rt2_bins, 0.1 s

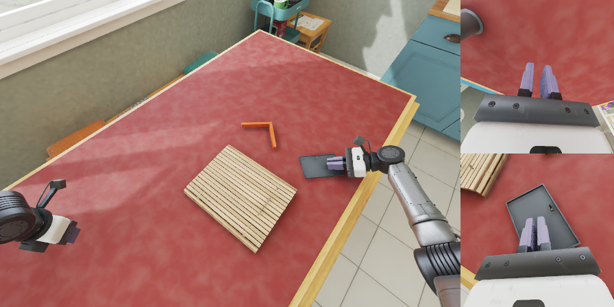R 593 -379 29, 21 84 -50, 97 -24 0, 6. L 330 420 129, 0 0 -100, -15 -99 0, 16. Base. Head 0 58. Camera 229 0 678, 54 0 -84, 0 -100 0

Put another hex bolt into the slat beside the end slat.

0 127 130 136 124 121 133 255 128 128 128 128 128 128 212 128 128 128 128 128
